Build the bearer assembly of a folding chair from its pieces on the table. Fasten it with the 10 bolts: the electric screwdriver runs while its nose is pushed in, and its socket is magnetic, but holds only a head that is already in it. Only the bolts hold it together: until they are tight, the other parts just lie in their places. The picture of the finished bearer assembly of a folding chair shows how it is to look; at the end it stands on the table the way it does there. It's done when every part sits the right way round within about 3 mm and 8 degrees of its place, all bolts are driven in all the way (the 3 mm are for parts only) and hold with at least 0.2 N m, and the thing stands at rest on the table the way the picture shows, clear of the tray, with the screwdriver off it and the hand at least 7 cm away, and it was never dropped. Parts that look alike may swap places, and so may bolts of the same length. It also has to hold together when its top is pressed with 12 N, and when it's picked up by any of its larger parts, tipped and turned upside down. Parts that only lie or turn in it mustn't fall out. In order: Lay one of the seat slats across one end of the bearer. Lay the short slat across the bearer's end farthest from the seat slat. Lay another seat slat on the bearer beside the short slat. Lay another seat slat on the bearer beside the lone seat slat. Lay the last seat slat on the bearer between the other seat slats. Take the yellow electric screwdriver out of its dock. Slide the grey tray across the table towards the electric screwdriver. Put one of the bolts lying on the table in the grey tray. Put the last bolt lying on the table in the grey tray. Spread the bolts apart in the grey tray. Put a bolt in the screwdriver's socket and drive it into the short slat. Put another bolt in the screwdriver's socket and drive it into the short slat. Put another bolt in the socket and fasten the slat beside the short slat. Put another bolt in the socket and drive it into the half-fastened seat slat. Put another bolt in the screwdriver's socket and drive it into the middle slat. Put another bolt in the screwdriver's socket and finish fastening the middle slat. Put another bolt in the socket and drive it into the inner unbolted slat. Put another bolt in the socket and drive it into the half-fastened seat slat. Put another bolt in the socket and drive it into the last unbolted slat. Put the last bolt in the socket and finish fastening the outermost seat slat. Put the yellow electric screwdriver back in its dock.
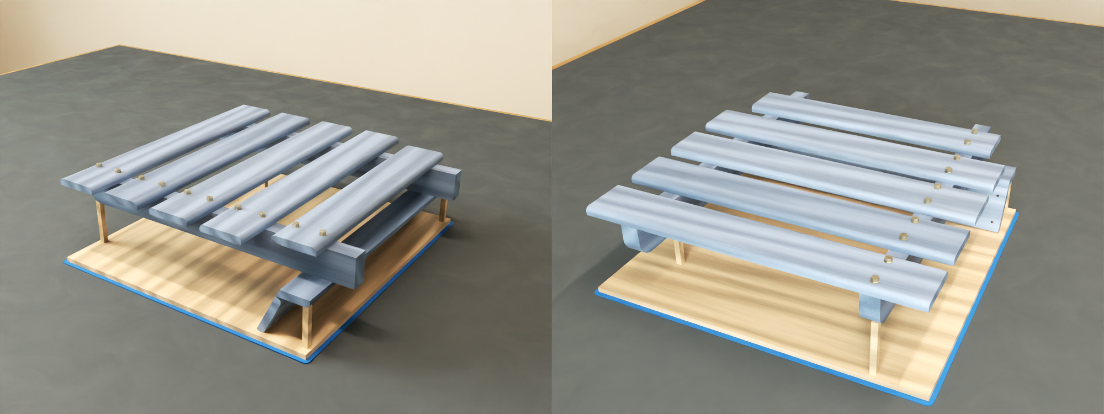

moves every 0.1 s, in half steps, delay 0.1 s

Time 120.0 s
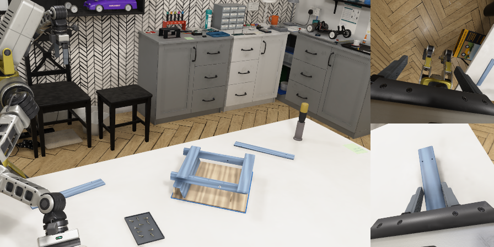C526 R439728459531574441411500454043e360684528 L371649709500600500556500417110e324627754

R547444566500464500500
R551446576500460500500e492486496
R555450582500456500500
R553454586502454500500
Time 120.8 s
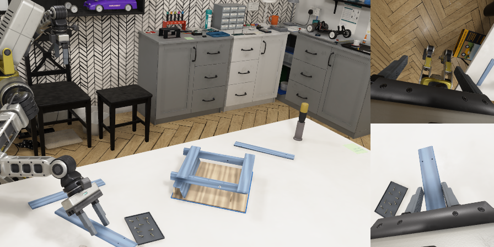C526 R459707491558574467451500413043e358678526 L370649709500600500556500417110e324627754

R540486607502452500500
R536490607502452500500
R534494609500452500500e522500501
R530500609500452500500
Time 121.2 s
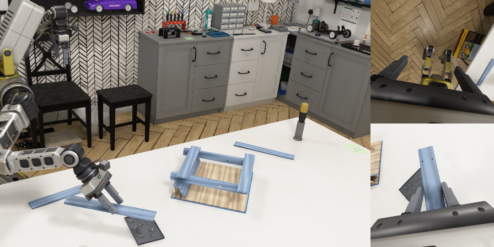C526 R468704514566575490485500401043e362677526 L371649709500600500556500417110e324627754

R528502611500450500500
R522502611502450500500e532504501
R518500611502450500500
R514500612500452500500
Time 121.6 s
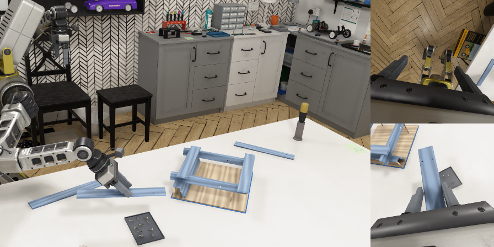C526 R474704538565574514521500402043e368677526 L370649709500600500556500417110e324627754

R510500612500452500500e542496502
R506502612500450500500
R502500612502450500500
R498498612502450500500
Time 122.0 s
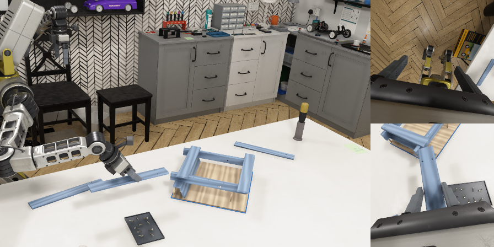C526 R477704561556575536554500416043e377676526 L371649709500600500556500417110e324627754

R492498610500448500500e554490512
R490498610500448500500
R488498609500448500500
R484500609500448500500
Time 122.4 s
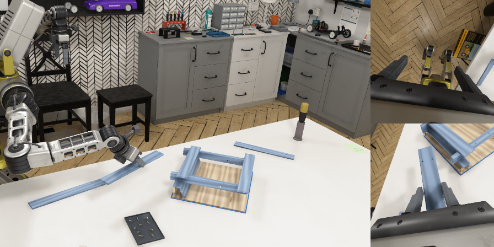C526 R476704585538574555582500442043e388673528 L371649709500600500556500417110e324627753

R480500607500446500500
R478498605502446500500
R474498605502444500500
R470500605500444500500
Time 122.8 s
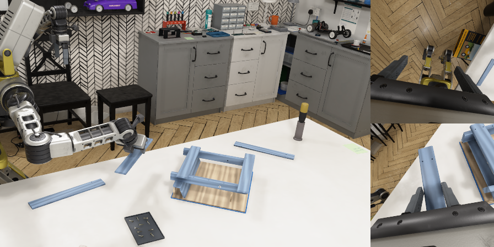C526 R472704608514574565598500478043e403666534 L371649709500600500556500417110e324627753

R466500603500442500500e574452561
R464500599500442500500
R462498598500440500500
R460500598500438500500e570466593
